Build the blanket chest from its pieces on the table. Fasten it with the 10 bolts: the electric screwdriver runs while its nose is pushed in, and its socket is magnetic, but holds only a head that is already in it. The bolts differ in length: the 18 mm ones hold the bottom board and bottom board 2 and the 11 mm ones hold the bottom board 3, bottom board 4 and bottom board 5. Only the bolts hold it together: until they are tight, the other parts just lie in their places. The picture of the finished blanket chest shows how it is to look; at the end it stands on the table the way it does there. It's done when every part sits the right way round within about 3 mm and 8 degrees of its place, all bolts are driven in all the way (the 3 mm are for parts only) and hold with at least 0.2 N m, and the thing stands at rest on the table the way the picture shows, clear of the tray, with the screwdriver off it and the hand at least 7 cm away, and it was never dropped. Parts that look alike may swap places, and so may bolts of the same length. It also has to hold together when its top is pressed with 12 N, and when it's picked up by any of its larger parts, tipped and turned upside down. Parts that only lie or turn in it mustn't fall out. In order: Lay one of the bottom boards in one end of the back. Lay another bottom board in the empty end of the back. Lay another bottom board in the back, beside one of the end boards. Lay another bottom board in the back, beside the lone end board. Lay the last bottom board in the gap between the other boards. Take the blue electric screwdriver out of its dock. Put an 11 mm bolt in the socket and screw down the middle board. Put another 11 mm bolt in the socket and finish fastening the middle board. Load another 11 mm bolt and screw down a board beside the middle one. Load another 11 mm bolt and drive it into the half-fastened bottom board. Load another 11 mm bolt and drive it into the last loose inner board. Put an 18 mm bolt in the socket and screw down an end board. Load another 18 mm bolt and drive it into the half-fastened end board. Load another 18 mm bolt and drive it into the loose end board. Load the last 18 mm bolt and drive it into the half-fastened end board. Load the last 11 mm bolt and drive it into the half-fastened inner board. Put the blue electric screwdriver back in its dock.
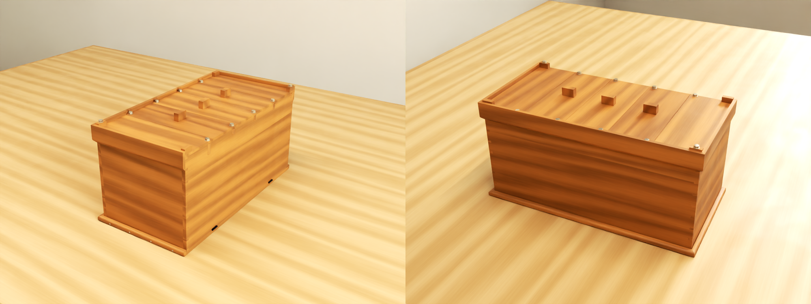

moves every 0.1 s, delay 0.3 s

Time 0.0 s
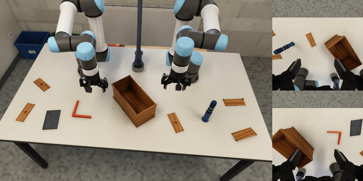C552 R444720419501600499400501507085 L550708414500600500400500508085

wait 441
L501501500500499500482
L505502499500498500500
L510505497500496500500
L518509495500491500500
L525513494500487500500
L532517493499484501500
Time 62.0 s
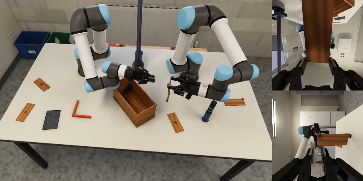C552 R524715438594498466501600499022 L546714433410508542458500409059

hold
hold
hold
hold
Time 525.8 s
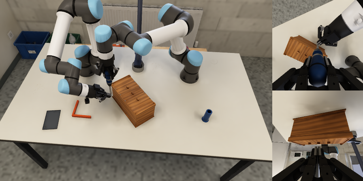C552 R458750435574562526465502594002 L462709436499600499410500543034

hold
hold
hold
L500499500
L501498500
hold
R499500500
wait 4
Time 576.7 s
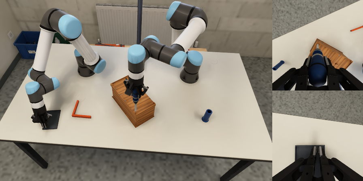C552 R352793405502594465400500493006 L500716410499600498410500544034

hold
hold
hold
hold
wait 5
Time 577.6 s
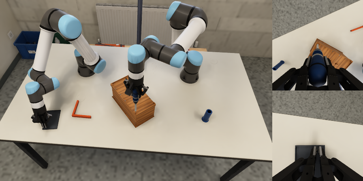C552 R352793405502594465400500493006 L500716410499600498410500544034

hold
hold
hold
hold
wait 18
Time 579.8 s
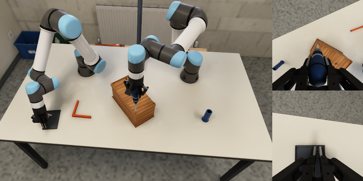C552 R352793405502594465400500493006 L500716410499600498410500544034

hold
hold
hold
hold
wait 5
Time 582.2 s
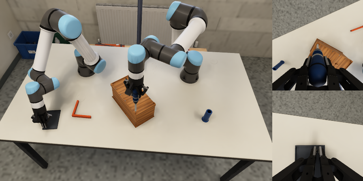C552 R352793405502594465400500493006 L500716410499600498410500544034

hold
hold
hold
hold
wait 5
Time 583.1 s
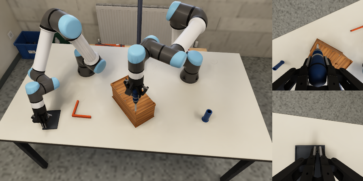C552 R352793405502594465400500493006 L500716410499600498410500544034

hold
hold
hold
hold
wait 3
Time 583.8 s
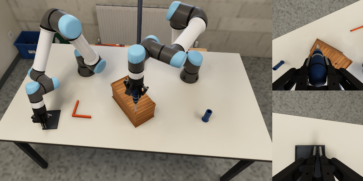C552 R352793405502594465400500493006 L500716410499600498410500544034

hold
hold
hold
hold
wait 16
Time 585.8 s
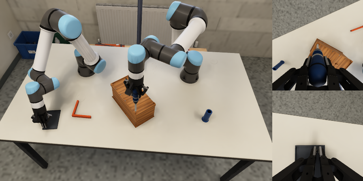C552 R352793405502594465400500493006 L500716410499600498410500544034

hold
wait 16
R500500500499501500500
R500500501498503500500
R500499501498506500500
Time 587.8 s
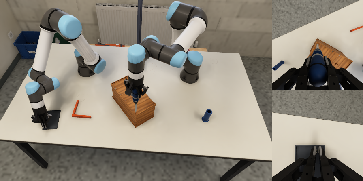C552 R352793405502594465400500493006 L500716410499600498410500544034

R500499500497509500500
R500500500496513500500
R500501500495515500500
R500500500495516501500
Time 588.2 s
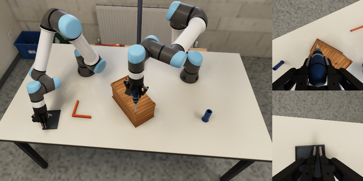C552 R352793405499592462400500501006 L500716410499600498410500544034

R501500500495517501500
R500500500494516502500
R500501500495516502500
R499500500496514502500
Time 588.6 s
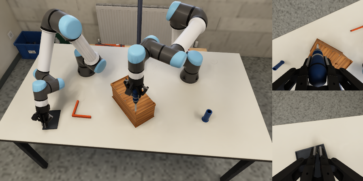C552 R352793405489589457403501526006 L500716410499600498410500544034

R499500500497511502500
R500500500497508502500
R500500500498505501500
hold
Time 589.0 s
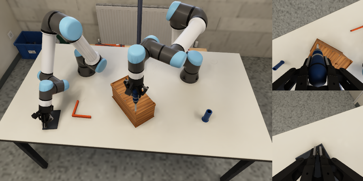C552 R351793406478586454411501545006 L500716410499600498410500544034

R500500500500501500500
hold
hold
hold
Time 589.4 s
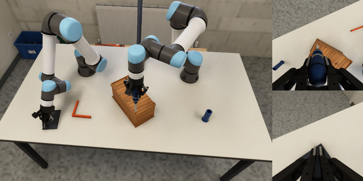C552 R351793406475585454413501549006 L500716410499600498410500544034

hold
hold
hold
hold
hold
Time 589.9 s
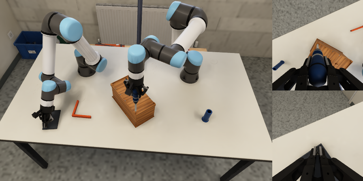C552 R351793406475585454413501549006 L500716410499600498410500544034

hold
hold
hold
hold
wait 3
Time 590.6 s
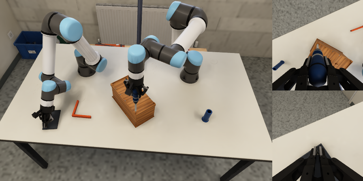C552 R351793406475585454413501549006 L500716410499600498410500544034

hold
hold
hold
hold
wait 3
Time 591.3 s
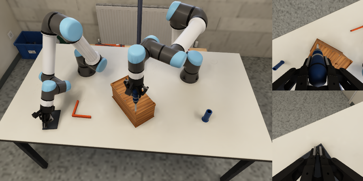C552 R351793406475585454413501549006 L500716410499600498410500544034

hold
hold
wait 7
R500501500 L500500500
R500502500 L500502501
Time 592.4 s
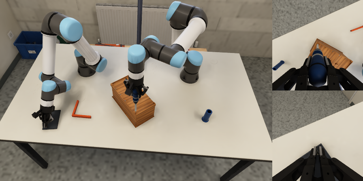C552 R351793406475585454413501549006 L500716410499600498410500544034

R501503500 L500504501
R500504499 L500503500
R500504499 L500502500
L500502501
R500501500 L500502501
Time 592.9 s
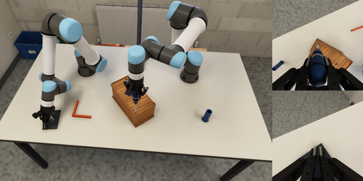C552 R352794406475585454413501549006 L500717410499600498410500544034

R499502500 L501502501
R499503500 L500502500
L500501500
R500502500 L499501500
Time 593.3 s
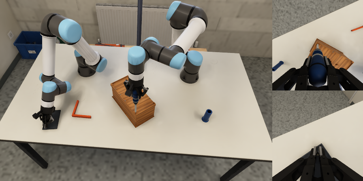C552 R351795405475585454413501549006 L500719411499600498410500544034

R500503500
R501503500 L500500500
L500500500
R500501500
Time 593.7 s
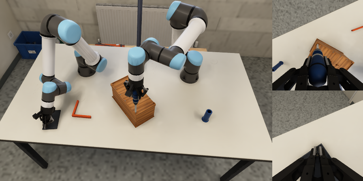C552 R351796405475585454413501549006 L500720411499600498410500544034

R500502500 L499500500
L500500500
hold
hold
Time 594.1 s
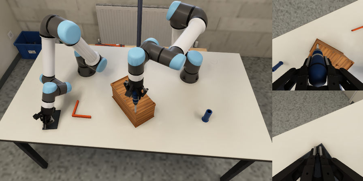C552 R352797406475585454413501549006 L500720411499600498410500544034

L500499501
L499500501
hold
L499500499
L500500499
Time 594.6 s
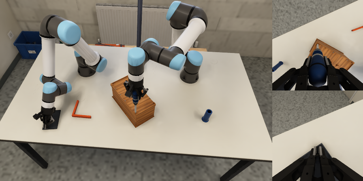C552 R352797406475585454413501549006 L500720411499600498410500544034

L501500500
hold
hold
hold
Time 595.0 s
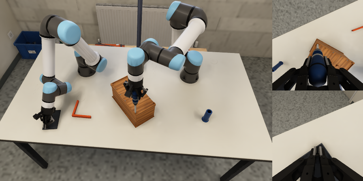C552 R352797406475585454413501549006 L500721411500600498410501544034

hold
hold
hold
hold
hold
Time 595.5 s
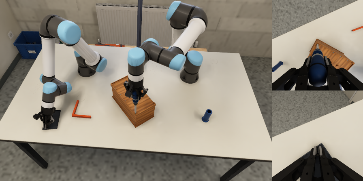C552 R352797406475585454413501549006 L500721411499600498410500544034

hold
R500501500500500500494 L500500500
L500501500
L500501500
L500502500
R500500500 L500502500
R500496500 L500502500
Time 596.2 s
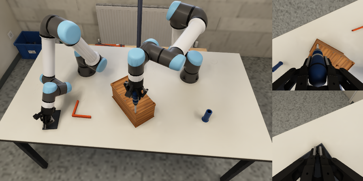C552 R352797406475585454413501549006 L500721411499600498410500544034

R499491500
R499488501 L501500500
R500489501 L501500500
R500493500 L500501500
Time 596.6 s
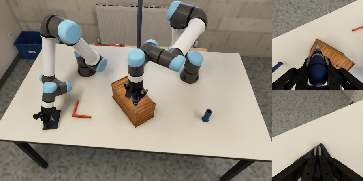C552 R351795406475585454413501549002 L500722411500600498410500544034

R500498500 L500501499
hold
hold
hold
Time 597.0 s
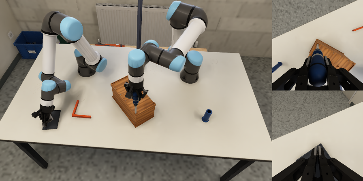C552 R351792406475585454413501549002 L500723411499600498410500545034

hold
hold
hold
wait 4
R501500501 L500500500
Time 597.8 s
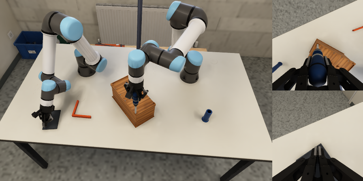C552 R351792406475585454413501549002 L500723411499600499410500544034

R503499501501500500500 L500502500
R506498501502501499500 L500503501
R509497503503502499500 L500505501
R514496505503502498500 L500505501
R517496506504502497500
R520494507506503496500 L500504501
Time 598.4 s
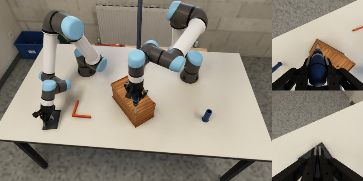C552 R353791406475586456413501550002 L500723411499600498410500544034

R523493508507504496500
R526491509508504495500 L500505500
R530490510509505494500
R533490511509505493500
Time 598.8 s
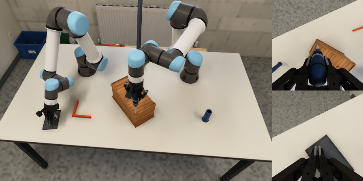C552 R363789410478591464416501554002 L500724411499600498410500544034

R535490511509505493500 L500504500
R536488512509505493500
R536487513510505492500
R536487513509505492500
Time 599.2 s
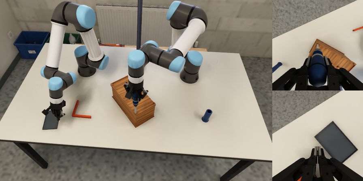C552 R377785414484596477420501561002 L500724411499600498410500544034

R537489513509505491500
R537490512509505491500 L500504500
R536490511509506491500
R536489512508506491500
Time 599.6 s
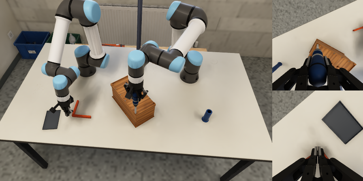C552 R392779421493599491425501567002 L500724411499600498410500544034

R537488514508505491500 L500505500
R537488513508505491500
R536489511508505490500
R536489511508505490500
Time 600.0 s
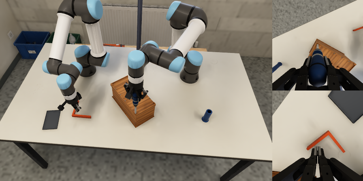C552 R408775426505600503431501573002 L500724411500600498410500544034

R536489511508506490500
R536490511507506490500 L500504501
R537490512507505490500
R537489512507505490500
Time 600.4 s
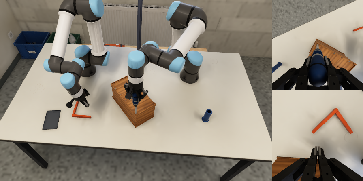C552 R424770432519597514438501578002 L500724411500600498410500544034

R535489511507506489500 L501505500
R535489511506506489500
R535490511506505489500
R535490511506505489500 L500504501
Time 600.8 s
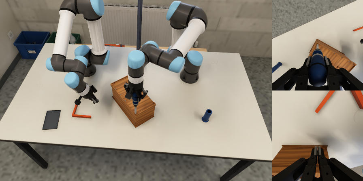C552 R440765438533592522444501583002 L500724411499600498410500544034

R536489512506506489500
R536490512505506489500
R538491511505505488500 L500505500
R537493511505505488500
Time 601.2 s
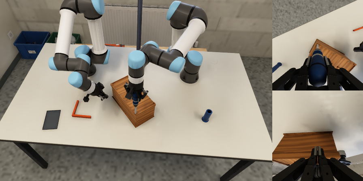C552 R455760443548584526451500587002 L500725411499600498410500544034

R536494512505506488500 L500504500
R532496510504506489500
R530499508503505490500 L500504500
R526502507503504491500
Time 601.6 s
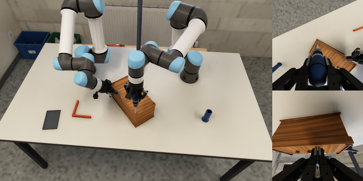C552 R471757449562573528458501591002 L500725411499600498410500544034

R521503506502504493500 L500505500
R514506504501503495500
R508510502 L500504500
R503510500
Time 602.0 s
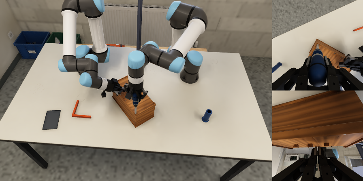C552 R483757453572564528464501593002 L500725411499600498410500544034

R501507499500500499500 L501504500
R500504500
R501503500
R500503500
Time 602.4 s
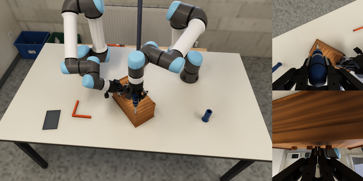C552 R485761453574562527465501594002 L500725411499600498410500544034

hold
hold
L500505500
hold
